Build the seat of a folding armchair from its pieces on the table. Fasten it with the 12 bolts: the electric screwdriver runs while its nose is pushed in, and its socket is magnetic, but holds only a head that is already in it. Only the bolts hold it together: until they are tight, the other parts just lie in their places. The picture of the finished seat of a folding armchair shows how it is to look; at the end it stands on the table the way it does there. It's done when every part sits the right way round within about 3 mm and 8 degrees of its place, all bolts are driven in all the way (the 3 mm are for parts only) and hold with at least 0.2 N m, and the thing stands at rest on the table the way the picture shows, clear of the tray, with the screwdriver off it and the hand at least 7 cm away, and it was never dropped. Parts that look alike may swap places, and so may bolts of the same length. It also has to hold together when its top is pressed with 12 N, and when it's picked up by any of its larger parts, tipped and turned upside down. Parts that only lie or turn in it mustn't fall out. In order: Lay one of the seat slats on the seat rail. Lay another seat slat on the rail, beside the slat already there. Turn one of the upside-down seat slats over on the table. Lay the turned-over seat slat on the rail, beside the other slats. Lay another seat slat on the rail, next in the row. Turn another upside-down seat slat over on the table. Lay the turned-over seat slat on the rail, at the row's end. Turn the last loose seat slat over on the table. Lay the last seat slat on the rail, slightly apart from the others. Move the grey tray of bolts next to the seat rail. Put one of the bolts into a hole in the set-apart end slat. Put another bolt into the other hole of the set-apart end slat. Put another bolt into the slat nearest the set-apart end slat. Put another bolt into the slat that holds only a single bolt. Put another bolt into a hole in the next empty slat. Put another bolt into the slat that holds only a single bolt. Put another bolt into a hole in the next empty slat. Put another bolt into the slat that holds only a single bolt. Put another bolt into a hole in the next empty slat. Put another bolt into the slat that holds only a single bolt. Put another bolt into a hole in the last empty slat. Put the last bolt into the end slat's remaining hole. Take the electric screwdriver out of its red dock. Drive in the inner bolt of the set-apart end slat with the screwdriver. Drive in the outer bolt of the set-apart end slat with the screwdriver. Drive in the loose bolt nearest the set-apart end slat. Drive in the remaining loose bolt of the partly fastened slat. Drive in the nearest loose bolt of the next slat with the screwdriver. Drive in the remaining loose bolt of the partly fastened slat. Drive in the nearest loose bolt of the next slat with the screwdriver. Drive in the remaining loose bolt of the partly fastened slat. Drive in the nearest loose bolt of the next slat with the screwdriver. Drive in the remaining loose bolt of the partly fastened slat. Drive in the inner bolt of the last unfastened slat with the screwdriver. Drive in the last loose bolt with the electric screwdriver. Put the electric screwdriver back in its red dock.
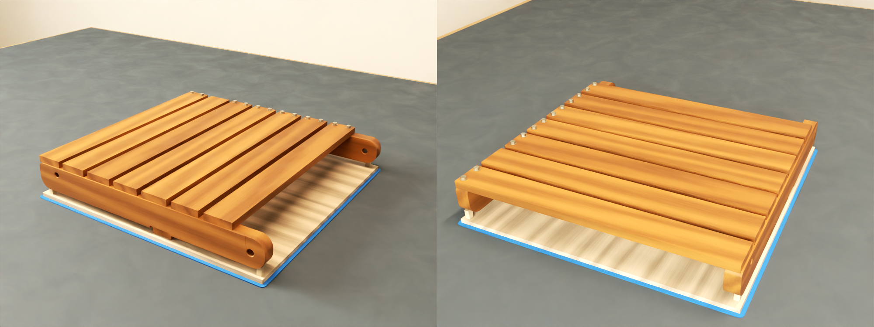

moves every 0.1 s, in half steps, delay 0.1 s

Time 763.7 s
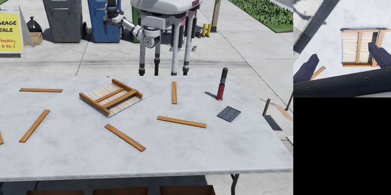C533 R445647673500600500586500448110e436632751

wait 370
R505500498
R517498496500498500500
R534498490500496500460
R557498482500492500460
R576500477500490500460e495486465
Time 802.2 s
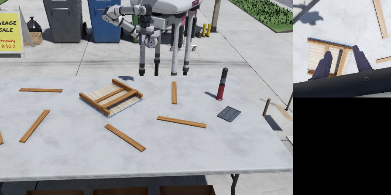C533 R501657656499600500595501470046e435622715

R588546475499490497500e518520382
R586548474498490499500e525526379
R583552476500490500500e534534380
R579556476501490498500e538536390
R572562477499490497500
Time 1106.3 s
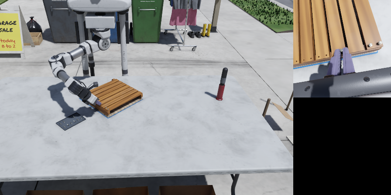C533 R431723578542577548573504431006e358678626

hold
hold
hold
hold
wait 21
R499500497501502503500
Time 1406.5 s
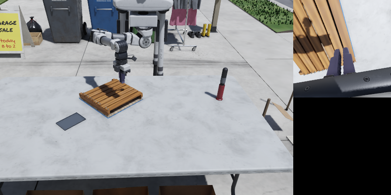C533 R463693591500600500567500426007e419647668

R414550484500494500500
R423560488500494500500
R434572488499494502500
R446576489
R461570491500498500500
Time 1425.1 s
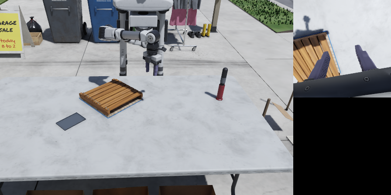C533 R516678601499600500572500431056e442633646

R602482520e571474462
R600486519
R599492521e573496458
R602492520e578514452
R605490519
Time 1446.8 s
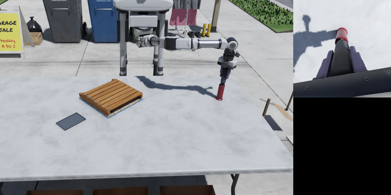C533 R631693623500600500572500431034e542641637

R498418504
R497414503
R489418500
R473428493500502500500
R453446483500506500500
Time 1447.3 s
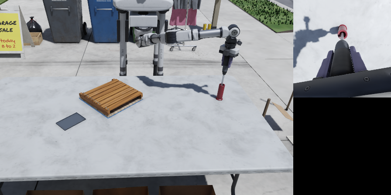C533 R630672624500600500572500431034e542632640

R423468471501510503500
R405486468500512500500
R396492464500512500500
R396494464502512501500
R397496467502512501500e402484482
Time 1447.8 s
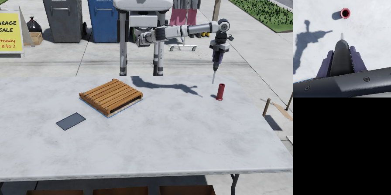C533 R607665616500600500565500424034e518627632

R398498469499512502500
R398496474499512502500
R399498477502512501500
R398502474502512501500e407518490
R397504471500512500500
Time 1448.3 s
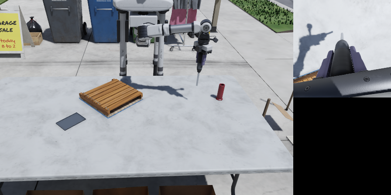C533 R583665609500600500557500418034e497625630

R397502471500512500500e410518503
R397500471500514500500
R399498472502514501500
R400498475502512501500
R398498474500512500500
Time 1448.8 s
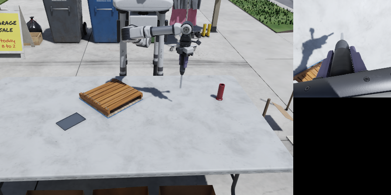C533 R553666600500600500546500411034e469630633

R397500471499512502500
R399500468499512502500
R400502466500512500500
R399506468500512500500e440498536
R397506471500512500500
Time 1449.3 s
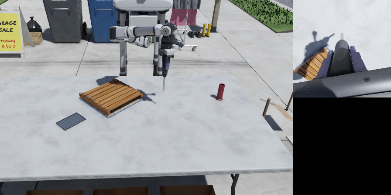C533 R525667592500600500536500407034e450631641

R397504473500512500500
R397504473500512500500
R397504471501512503500
R397504471500514500500
R397504467500514500500
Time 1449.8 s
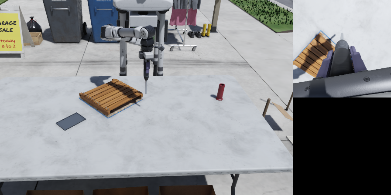C533 R497669584500600500525500403034e437634650

R397504467500512500500
R399508468499512502500
R398512469499512502500
R401514473500512500500
R403518474500512500500
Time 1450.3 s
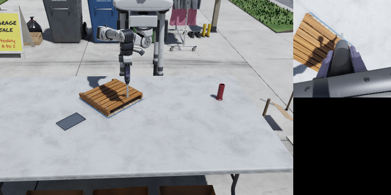C533 R472671577500600500514500401034e432637654

R403524474499512502500
R409526474499510502500
R425528476500508500500
R447526483500506500500
R470518490
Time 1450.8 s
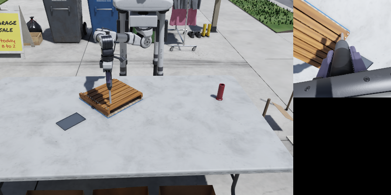C533 R446679569500600501504501400034e429642655

R486510497499502502500
hold
R500500500
R500498500
hold
hold
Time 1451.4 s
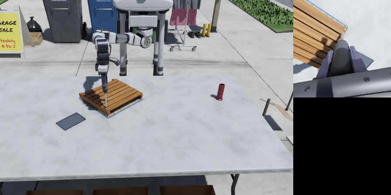C533 R443681568499600501502501400034e429643655

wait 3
R501498498
R501500498
R501502498
R500502500
R500502500
R500502500
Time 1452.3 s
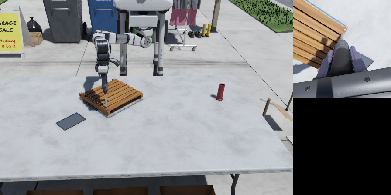C533 R443682568499600501502501400034e429643655

R500502500
R500502500
R499502502
R499502502
R500502500
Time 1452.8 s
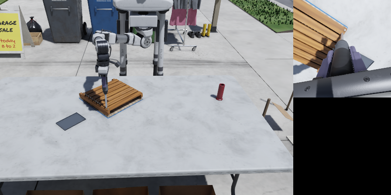C533 R443683568499600500502500400034e428644655

R500504500
hold
R500502500
hold
R498502499
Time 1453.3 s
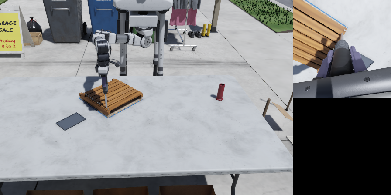C533 R443683568499600500502500400034e428644655

hold
R498502499
hold
hold
hold
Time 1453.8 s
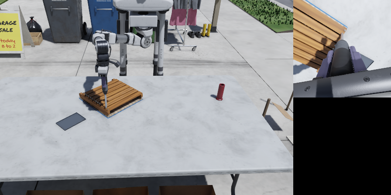C533 R443683568499600500502500400034e428644655

hold
hold
hold
hold
Re501492503
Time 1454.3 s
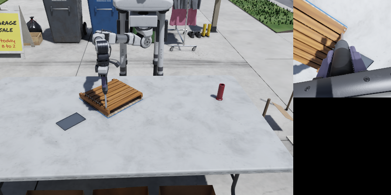C533 R443683568499600500502500400034e428644655

hold
hold
hold
R498500499
R498502499
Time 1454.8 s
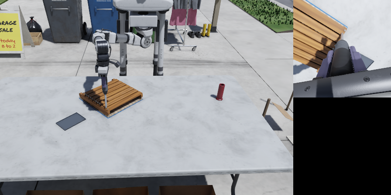C533 R443683568499600500502500400034e429643655

hold
hold
R500500500
R502500501
hold
hold
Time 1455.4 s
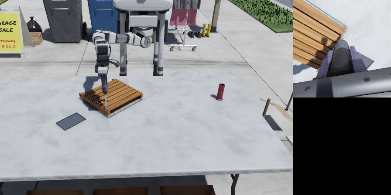C533 R443683568499600500502500400034e429643655

hold
hold
hold
hold
hold
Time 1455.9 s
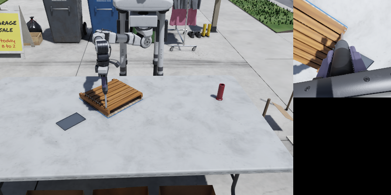C533 R443683568499600500502500400034e429643655

R500498500
R498494499
R498488499
R500480500
R502478501
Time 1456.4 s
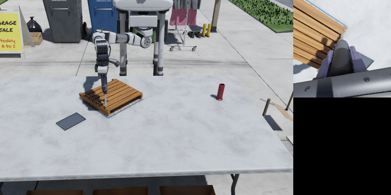C533 R443682568500600501502501400034e429642655

R503478499
R501484498
R500488500
hold
hold
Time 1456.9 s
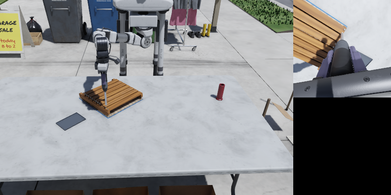C533 R443678568499600501502501400034e430641654

hold
hold
R500498500
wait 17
R500500500
R499508502
R497516501
R496516500
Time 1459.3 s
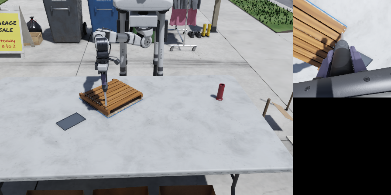C533 R443680568499600501502501400034e429641655

R498510499
R500504500
hold
R500498500
hold
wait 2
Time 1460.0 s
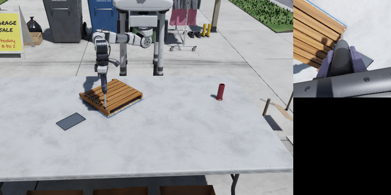C533 R442682568499600501502501400034e429642655

hold
R500498500
R501500498
R501502498
R502502501
R502502501
R500502500
R500502500
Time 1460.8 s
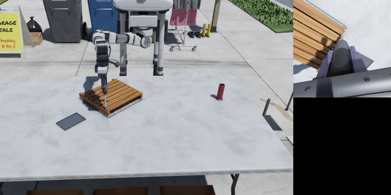C533 R443683567499600500502500400034e429643655

R499502502
hold
hold
hold
hold
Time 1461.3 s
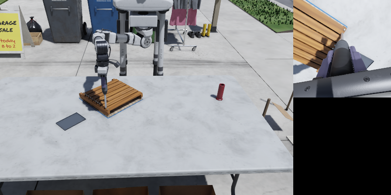C533 R443683568499600501502501400034e429643655

hold
hold
hold
hold
hold
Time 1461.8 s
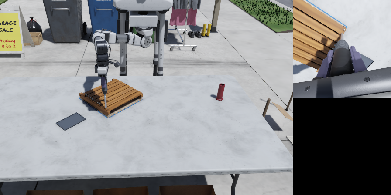C533 R443683568499600501502501400034e429643655

R501504498
R501506498
R500506500
R500506500
R500506500
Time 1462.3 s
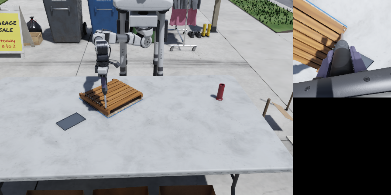C533 R443684568499600501502501400034e429643655

R500508500
hold
hold
R499508497
hold
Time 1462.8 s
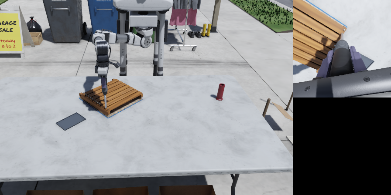C533 R443684568499600501503501400034e429643655

R500506500
hold
R500508500
hold
hold
